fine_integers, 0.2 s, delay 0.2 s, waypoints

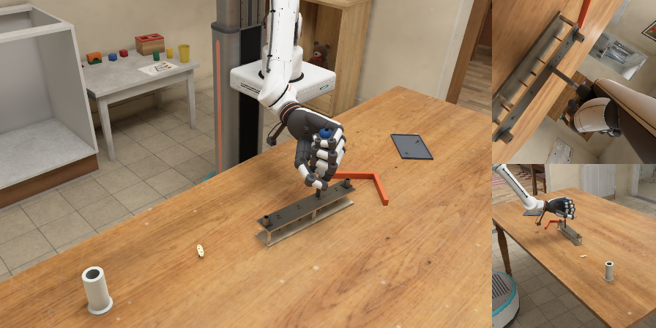R 645 -517 160, 56 -81 -17, 80 58 -16, 0, tips 49 92 145, 29 60 90, 8 56 92, -14 51 85, -31 48 81. Base. Camera 1114 -1167 717, -61 57 -55, 68 73 1
64529,-51680,15980,7101,16647,-8188,0,4912,9169,14519,2864,5950,9010,784,5598,9152,-1371,5106,8521,-3076,4848,8118,0,0,0

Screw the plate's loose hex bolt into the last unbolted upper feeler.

65101,-51323,15668,6243,16686,-7698,0,4913,9208,14555,2921,6061,8710,774,6579,8566,-1506,5978,7782,-3131,5540,7317,-3,15,0
